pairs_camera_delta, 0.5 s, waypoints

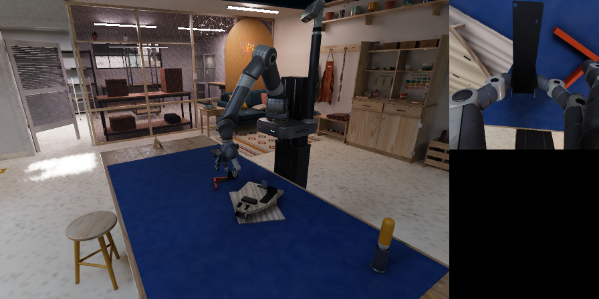R 37 127 1363, 12 92 38, -56 -25 79, 34, tips 0 -30 175, 30 95 176, 0 27 178, -30 95 176. Base. Camera 690, -2 -94 -33

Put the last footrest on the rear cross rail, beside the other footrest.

position x=+80 y=+14 z=-64 rotation rx=-0.5 ry=-17.5 rz=-6.2 grip=-14 thumb thumb_x=+0 thumb_y=+8 thumb_z=-2 index index_x=+0 index_y=+0 index_z=+0 middle middle_x=+0 middle_y=-15 middle_z=-4 ring ring_x=+0 ring_y=+0 ring_z=+0 | base forward=+0 left=+0 turn_left=+0.0
